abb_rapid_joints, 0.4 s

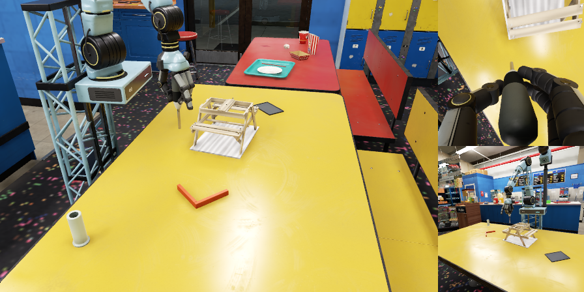R joints 26 2 -1 141 -1 35 0, 395 -172 267, 2 -2 -100, 90 -43 2, 24, tips 0 -21 175, 30 20 177, 0 26 178, -30 95 176. Torso joints 510. Base. Camera 729 -1325 729, -13 86 -49, 99 14 -1
MoveAbsJ [26.1,2.0,-0.7,141.4,-1.0,35.1,-0.3], vmax, fine, tool0;
g_MoveTo 23.7;
Set_thumb [0.0,-20.6,175.2];
Set_index [30.3,19.9,177.2];
Set_middle [0.0,26.4,177.8];
Set_ring [-30.3,94.6,176.0];
Set_torso [510.2];
Set_base [0.0,0.0,0.0];

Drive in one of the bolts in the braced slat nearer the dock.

MoveAbsJ [18.4,2.1,5.7,141.2,-0.7,35.0,11.3], vmax, fine, tool0;
g_MoveTo 8.8;
Set_thumb [0.0,1.9,165.8];
Set_index [30.3,0.8,169.3];
Set_middle [0.0,4.4,169.9];
Set_ring [-30.3,94.6,175.9];
Set_base [0.0,0.1,0.0];
